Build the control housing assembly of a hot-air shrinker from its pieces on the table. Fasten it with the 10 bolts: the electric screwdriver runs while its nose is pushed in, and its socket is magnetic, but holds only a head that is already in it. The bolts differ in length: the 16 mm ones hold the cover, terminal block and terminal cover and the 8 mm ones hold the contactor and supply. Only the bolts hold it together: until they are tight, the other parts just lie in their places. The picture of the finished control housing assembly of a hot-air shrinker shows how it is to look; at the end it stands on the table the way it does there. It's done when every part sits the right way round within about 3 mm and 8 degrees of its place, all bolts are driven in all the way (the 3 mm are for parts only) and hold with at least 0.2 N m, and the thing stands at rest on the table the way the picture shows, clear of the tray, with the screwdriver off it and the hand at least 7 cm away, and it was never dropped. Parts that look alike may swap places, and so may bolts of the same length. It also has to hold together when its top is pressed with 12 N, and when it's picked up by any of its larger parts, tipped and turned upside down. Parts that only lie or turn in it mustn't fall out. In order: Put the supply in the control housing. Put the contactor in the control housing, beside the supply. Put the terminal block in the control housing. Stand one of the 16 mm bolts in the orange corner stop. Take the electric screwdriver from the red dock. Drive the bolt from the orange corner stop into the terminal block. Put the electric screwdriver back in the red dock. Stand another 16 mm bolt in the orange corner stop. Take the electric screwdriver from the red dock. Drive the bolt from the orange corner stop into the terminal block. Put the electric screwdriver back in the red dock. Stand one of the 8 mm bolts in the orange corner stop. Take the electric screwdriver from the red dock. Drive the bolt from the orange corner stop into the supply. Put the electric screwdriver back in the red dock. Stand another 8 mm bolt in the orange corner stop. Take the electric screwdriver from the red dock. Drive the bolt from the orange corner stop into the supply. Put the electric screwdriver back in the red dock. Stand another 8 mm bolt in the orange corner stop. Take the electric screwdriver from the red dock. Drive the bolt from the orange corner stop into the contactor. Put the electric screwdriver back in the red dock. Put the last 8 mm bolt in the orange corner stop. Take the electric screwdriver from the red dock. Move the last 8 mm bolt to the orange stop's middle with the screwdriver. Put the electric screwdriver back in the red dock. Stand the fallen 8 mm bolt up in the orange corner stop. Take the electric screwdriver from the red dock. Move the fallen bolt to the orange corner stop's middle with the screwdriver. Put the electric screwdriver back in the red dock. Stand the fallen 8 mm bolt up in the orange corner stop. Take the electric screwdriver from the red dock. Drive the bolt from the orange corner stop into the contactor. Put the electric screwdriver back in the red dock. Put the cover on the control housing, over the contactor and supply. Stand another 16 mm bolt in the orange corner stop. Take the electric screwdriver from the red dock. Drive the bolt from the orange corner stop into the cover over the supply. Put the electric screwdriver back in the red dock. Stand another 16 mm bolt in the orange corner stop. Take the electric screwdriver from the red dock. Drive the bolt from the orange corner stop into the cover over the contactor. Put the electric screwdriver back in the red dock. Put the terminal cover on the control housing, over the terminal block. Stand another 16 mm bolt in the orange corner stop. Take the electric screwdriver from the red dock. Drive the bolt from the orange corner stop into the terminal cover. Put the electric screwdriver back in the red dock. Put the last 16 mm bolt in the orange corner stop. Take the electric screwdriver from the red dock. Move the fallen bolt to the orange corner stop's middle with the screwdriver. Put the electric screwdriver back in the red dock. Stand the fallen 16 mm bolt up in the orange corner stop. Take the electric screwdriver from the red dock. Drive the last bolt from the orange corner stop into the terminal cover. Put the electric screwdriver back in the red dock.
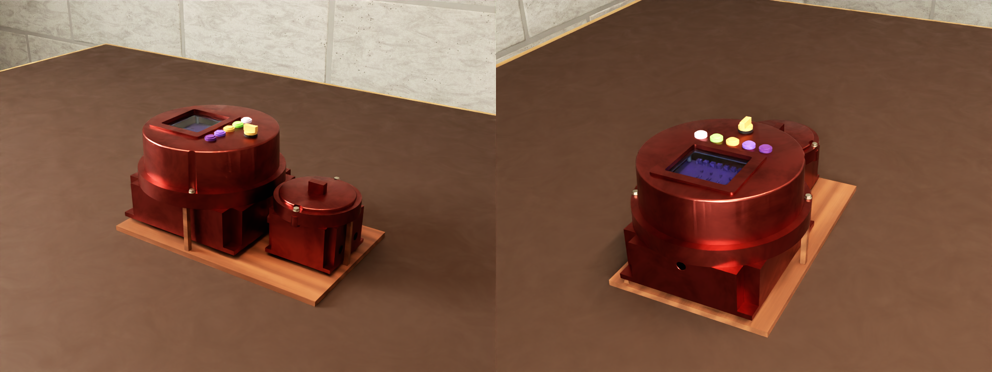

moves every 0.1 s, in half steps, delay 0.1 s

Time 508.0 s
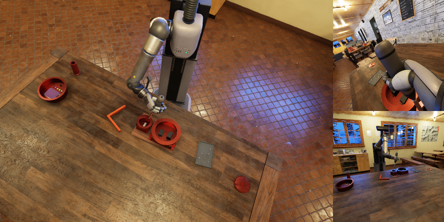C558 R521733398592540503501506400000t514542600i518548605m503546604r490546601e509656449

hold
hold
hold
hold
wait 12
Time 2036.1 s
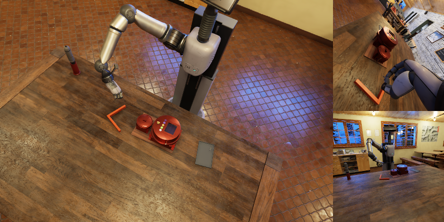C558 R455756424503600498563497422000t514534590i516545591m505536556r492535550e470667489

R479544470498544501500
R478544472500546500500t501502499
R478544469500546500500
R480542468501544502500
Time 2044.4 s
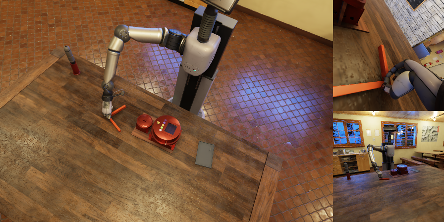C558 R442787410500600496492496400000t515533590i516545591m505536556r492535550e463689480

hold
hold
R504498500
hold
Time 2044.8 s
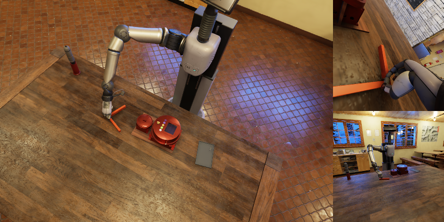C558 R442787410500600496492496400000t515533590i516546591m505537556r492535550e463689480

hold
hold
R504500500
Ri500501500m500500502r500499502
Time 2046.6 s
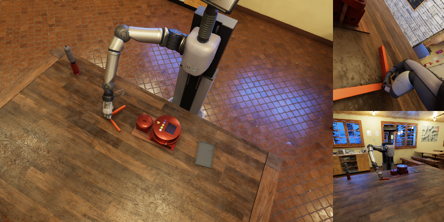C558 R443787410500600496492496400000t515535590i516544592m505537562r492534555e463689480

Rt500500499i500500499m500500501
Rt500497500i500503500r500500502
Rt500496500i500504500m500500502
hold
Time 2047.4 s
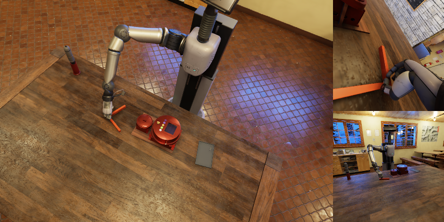C558 R443787410500600496492496400000t515530590i515549591m505537562r492534555e463689480

Rt500496501
R502496499t500496501
R503490501
R503482501
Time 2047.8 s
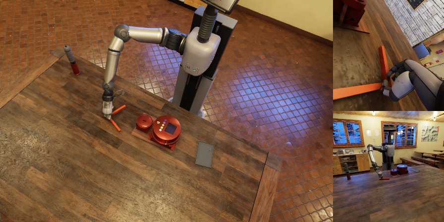C558 R443787410500600496492496400006t515526591i515551591m505537562r492534555e463689480

R498474501t500502500
R494470501
R492472503
R494478501
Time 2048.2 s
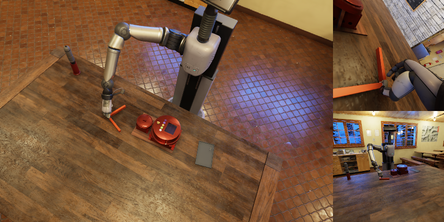C558 R443782410500600496492496400005t515526591i515551591m505537562r492534555e463686480

R497486499
hold
hold
hold
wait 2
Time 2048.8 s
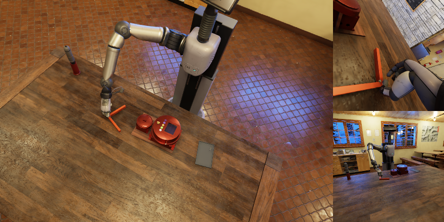C558 R442780410500600496492496400004t515527591i515551591m505537562r492534555e464684480

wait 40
Rt500500501i500502502m500500501
Rt500493508i499510510m500499510r500499505
Rt500479514i499523514m499510529r499500522
Rt499469512i502531510m498536540r498522543
Rt500471505i503526503m499546532r498553540
Rt498481499i503513499m499539514r499555523
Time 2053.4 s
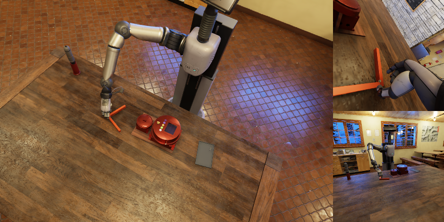C558 R442780410500600496492496400038t515509604i514574606m504546591r491534579e464684480

Ri502506499m500524502r500532506
Rm500512500r500513499
Rm500506500r500506499
hold
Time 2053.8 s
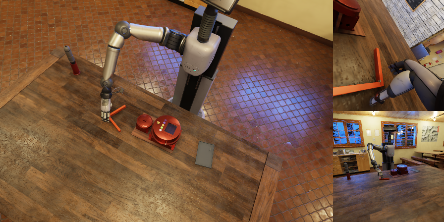C558 R442780410500600496492496400081t513490603i517589604m503587605r490585603e464684480

hold
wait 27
R501498502500502500500
R495496508501504497500
R490494514500508496500t500501500i500499500m500499500r500499500
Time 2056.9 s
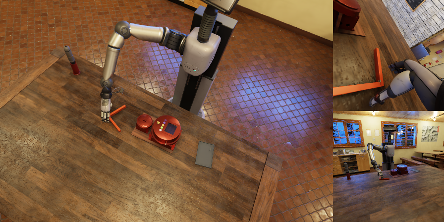C558 R442780410500600496492496400081t513490603i518589604m503589605r490590602e464684480

R479490527498516489500
R469488541498522485500m500499500r500498500
R457486555497528480500
R450484564496532479500t500501501i500499501m500498500
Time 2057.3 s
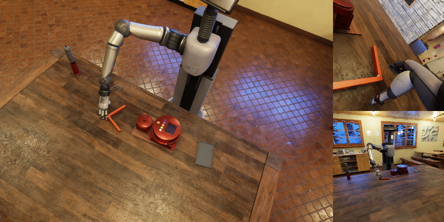C558 R438779414505600495483496401081t513491603i518588604m503589605r490589602e464683484

R450486571495536477500r500499500
R450486576492536476500t500502501i500498501m500498500r500499500
R454486581491536477500
R459484582489536479500t500502501m500501500r500498500
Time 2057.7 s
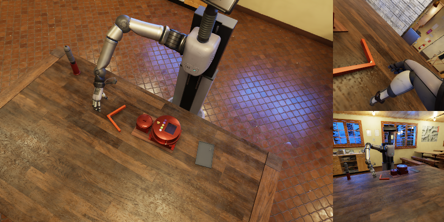C558 R430777427518598489463497407081t513492604i518587605m503587605r490587602e463683492

R462484583489536479500t500506502i500498501m500499500
R462484583488536477500t500511502i500495501m500498500e507500552
R459486582486536478500t500516503i500492502m500495501
R458488580486536481500m500496500r500499500
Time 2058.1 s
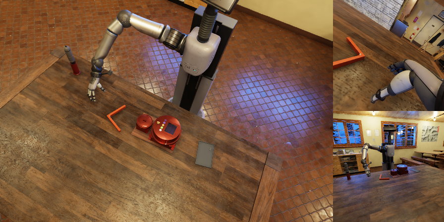C558 R423774441527593477443497418075t513497605i517584606m503586605r490586602e465683504

R459490575484536482500t500511501i500494501m500496500
R462488571484536482500t500504500i500498501m500498500r500498500e508502524
R462486568482536483500t500508499i500495500m500497500e505498508
R463484565482536486500t500504499i500498500m500498500r500498500e503494501
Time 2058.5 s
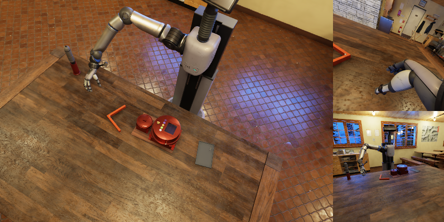C558 R416772455531587461425497434054t513512607i517576607m504581606r490585602e466684511

R465486564480536487500t500505499i500497500m500498500e500496500
R468486567480536487500t500499499r500498500e499498498
R471486570478536488500t500481498i500507498m500502500e498500497
R472484569477538489500t499490498i500499498m500493499r500490500e500502496
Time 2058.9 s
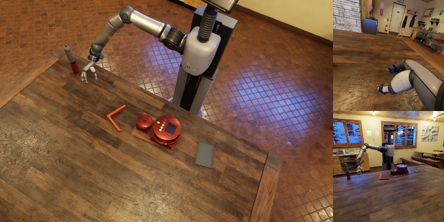C558 R409769466528578444412498452047t513517606i517573607m504579606r490583602e466683511

R476482571478538490500t500486498i500506498m500501499r500499500e499502494
R478482575477536493500t500493499m500502500
R482482577477536493500e498506501
R486482579475536494500
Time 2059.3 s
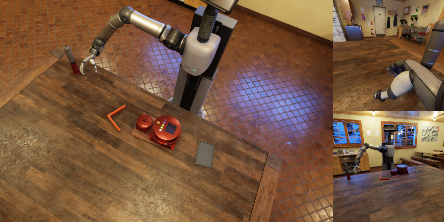C558 R404766479518567428403498474064t513501605i517578605m504578605r490579602e466683510

R486482579476536496500e499510506
R484482576475536497500e499514506
R479482569476536499500
R474482561475536501500
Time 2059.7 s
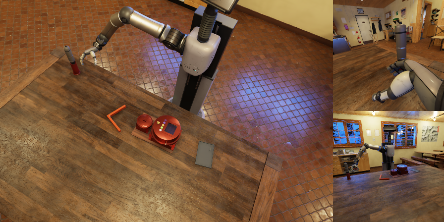C558 R401763493502555416400498497069t513498604i517580605m504580606r490581602e466684511

R470482550475536501500
R465482538476538503500
R458482526474538504500e498516504
R451484516475536506500
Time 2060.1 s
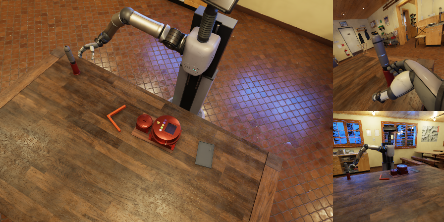C558 R395759503482541411402499519069t513498604i517580605m504580606r490581602e467687514

R449484506478534506500
R453486501480530505500
R463486497484524505500
R472490496489518505500
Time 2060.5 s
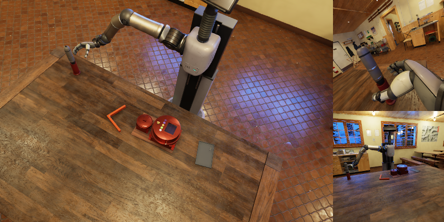C558 R385756505462527412408499540069t513498604i517580605m504581606r490581602e466689515

R483494496
hold
hold
hold
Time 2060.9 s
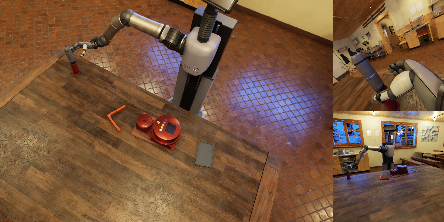C558 R381755505454522414412500547069t513498604i517580605m504581606r490581602e466691516

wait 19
R500498496
R495498484
R488498472502500499500e497504492
R480500456503500498500
R473502446505500497500
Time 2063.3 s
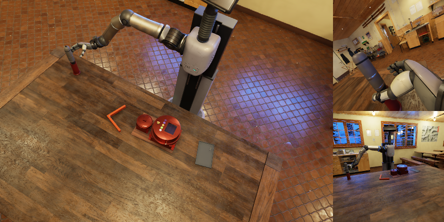C558 R380755503454522414412500547069t513498604i517580605m504581606r490581602e466691515

R472502444
R475502448
R478500453
R479498454
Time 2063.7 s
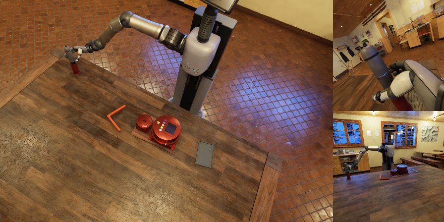C558 R375756494455525414412500547069t513498604i517580605m504580606r490581602e466693515

R484498458
R486496466
R494496478
hold
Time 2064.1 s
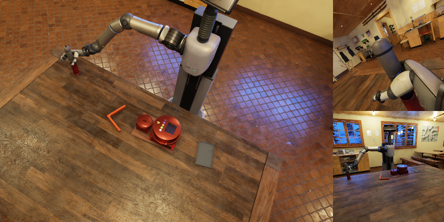C558 R371756486455525414412500547069t513498604i517580605m504580606r490581602e466697516

hold
R502498499t500505500i500495500m500495500r500495500
Rt500512500i500488500m500489500r500488500
Rm500489500
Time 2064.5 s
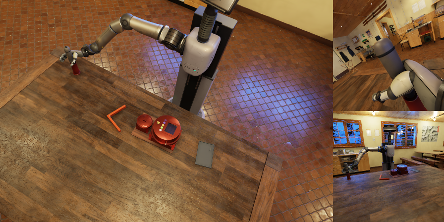C558 R370756485455525414412500547068t513499604i517579605m504580606r490580602e466698516

Rt500506500i500497500m500499499r500495500
Rt501517498i500491499m500496499r500497500
Rt502527494i500485498m500492498
Rt502527494i500484498m500490499
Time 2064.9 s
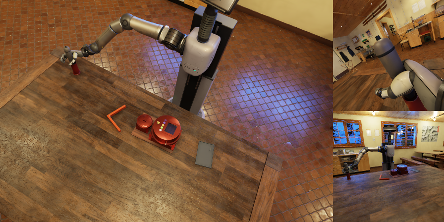C558 R370756485455525414412500547046t513512604i517569605m504572605r490570602e466698516

Rt499489502i500505501m500500501
Rt498480504
Rt498476503
Rt499490500i500504500
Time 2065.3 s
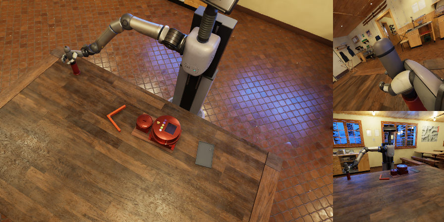C558 R370756485455525414412500547033t513519604i517564605m504567605r490568602e466698516

Rt500497500
Rt500505500i500496500m500495500r499495500
Rt501512499i500495499m500497499
Rt502523496i500489499m500494499r500496500
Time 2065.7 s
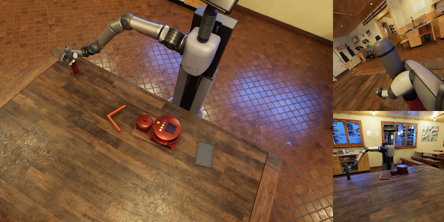C558 R370756485455525414412500547044t512511604i517567605m504567605r490567602e466698516

Rt503532490i500483496m500491498
Rt502521493i500487497r500496500
Rt501511497i500491498m500493499r500492500
Rt498481507i500506503m500499502r500495500
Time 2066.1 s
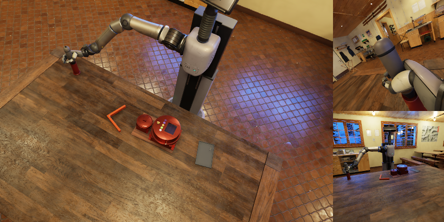C558 R370756485455525414412500547002t515540598i517551602m504558604r490563602e466698516

Rt498484507m500503502r500494500
Rt498485505i500503502m500498501
Rt500502500i500499500m500499500r500495500
Rt501509498i500496499m500497499r500496500
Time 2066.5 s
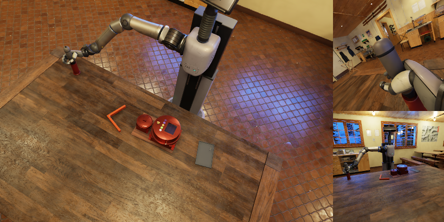C558 R370756485455525414412500547019t513525604i517556605m504557605r489555602e466698516

Rt501511497i500496499m500498499
Rt500506498r500498500
Rt500501500i500499500
Rr500499500
